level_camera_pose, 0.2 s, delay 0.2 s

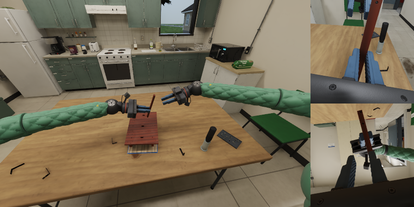R 53 380 536, -93 33 -15, 20 13 -97, 25. L -43 425 509, 96 23 15, 12 16 -98, 12. Base. Camera 1491, 0 60 80, 100 0 0
R513595384407533485520513403025 L489606377596523515512516402012 B500500500

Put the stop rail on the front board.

R524597386425566488521507403025 L484617370580559512506512401000
